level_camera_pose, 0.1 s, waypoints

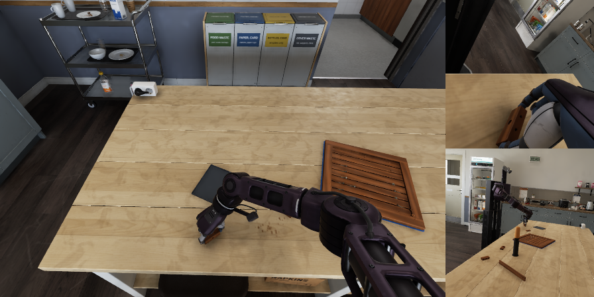R -34 651 249, 0 100 0, -82 0 -57, 33, tips 12 8 104, 13 70 105, 5 37 54, -8 34 49, -18 34 44. Base. Head 16 47. Camera 1433, 0 73 68, 100 0 0
R491663312500600500418500443033t500500500i500500500m500500500r500500500l500500500 B500500500 E500500

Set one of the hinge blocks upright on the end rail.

R492657312500600500418500443018t501517498i501484498m500500499r499502498l500500499
